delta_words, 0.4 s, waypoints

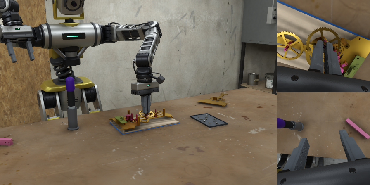R -437 147 1080, 29 91 -31, -72 0 -69, 58. L 30 378 1149, 5 99 -9, -82 -1 -58, 5. Base. Camera 450, 0 25 97, 100 1 0

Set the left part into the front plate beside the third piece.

R right 0 L down 10 near 1 tipaway 0 close 5 B500500500
